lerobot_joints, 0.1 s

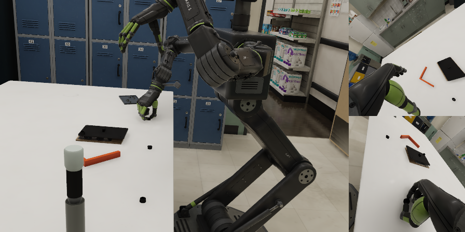R joints 70 68 -106 135 30 -43 49, 333 -171 -3, 0 0 -100, 77 64 -1, 7, tips 18 31 105, 18 62 106, 7 44 70, -10 40 62, -21 39 56. L joints 91 49 -43 117 77 -115 55, 423 230 369, 0 1 -100, -100 0 0, 96, tips 15 12 123, 21 -106 124, 4 -106 125, -13 -107 122, -28 -104 102. Torso joints 349. Base. Camera 553 1269 507, -22 -92 -31, -98 21 7
{"right_j1.pos": 69.9, "right_j2.pos": 68.2, "right_j3.pos": -106.3, "right_j4.pos": 134.8, "right_j5.pos": 30.1, "right_j6.pos": -43.4, "right_j7.pos": 49.2, "right_grip.pos": 7, "right_thumb_x.pos": 17.9, "right_thumb_y.pos": 31.3, "right_thumb_z.pos": 105.0, "right_index_x.pos": 18.1, "right_index_y.pos": 62.3, "right_index_z.pos": 105.8, "right_middle_x.pos": 6.6, "right_middle_y.pos": 43.5, "right_middle_z.pos": 70.4, "right_ring_x.pos": -10.4, "right_ring_y.pos": 40.3, "right_ring_z.pos": 62.2, "right_little_x.pos": -20.7, "right_little_y.pos": 39.2, "right_little_z.pos": 56.0, "left_j1.pos": 91.4, "left_j2.pos": 49.5, "left_j3.pos": -43.2, "left_j4.pos": 116.8, "left_j5.pos": 76.8, "left_j6.pos": -115.5, "left_j7.pos": 55.0, "left_grip.pos": 100, "left_thumb_x.pos": 15.0, "left_thumb_y.pos": 12.0, "left_thumb_z.pos": 123.1, "left_index_x.pos": 21.1, "left_index_y.pos": -105.6, "left_index_z.pos": 124.2, "left_middle_x.pos": 4.0, "left_middle_y.pos": -106.2, "left_middle_z.pos": 125.3, "left_ring_x.pos": -12.6, "left_ring_y.pos": -106.9, "left_ring_z.pos": 121.5, "left_little_x.pos": -28.2, "left_little_y.pos": -104.4, "left_little_z.pos": 102.2, "t1.pos": 348.6, "forward.pos": 0.0, "left.pos": 0.0, "turn_left.pos": 0.0}

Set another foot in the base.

{"right_j1.pos": 69.9, "right_j2.pos": 68.2, "right_j3.pos": -106.3, "right_j4.pos": 134.8, "right_j5.pos": 30.1, "right_j6.pos": -43.3, "right_j7.pos": 49.2, "right_grip.pos": 4, "right_thumb_x.pos": 17.9, "right_thumb_y.pos": 33.3, "right_thumb_z.pos": 105.0, "right_index_x.pos": 17.7, "right_index_y.pos": 61.0, "right_index_z.pos": 105.7, "right_middle_x.pos": 6.6, "right_middle_y.pos": 43.5, "right_middle_z.pos": 68.2, "right_ring_x.pos": -10.4, "right_ring_y.pos": 40.6, "right_ring_z.pos": 60.7, "right_little_x.pos": -20.3, "right_little_y.pos": 39.9, "right_little_z.pos": 54.6, "left_j1.pos": 91.4, "left_j2.pos": 49.5, "left_j3.pos": -43.2, "left_j4.pos": 116.8, "left_j5.pos": 76.8, "left_j6.pos": -115.5, "left_j7.pos": 55.0, "left_grip.pos": 100, "left_thumb_x.pos": 15.0, "left_thumb_y.pos": 12.0, "left_thumb_z.pos": 123.1, "left_index_x.pos": 21.1, "left_index_y.pos": -105.6, "left_index_z.pos": 124.2, "left_middle_x.pos": 4.0, "left_middle_y.pos": -106.2, "left_middle_z.pos": 125.3, "left_ring_x.pos": -12.6, "left_ring_y.pos": -106.9, "left_ring_z.pos": 121.5, "left_little_x.pos": -28.2, "left_little_y.pos": -104.4, "left_little_z.pos": 102.2, "t1.pos": 348.6, "forward.pos": 0.0, "left.pos": -0.1, "turn_left.pos": 0.0}
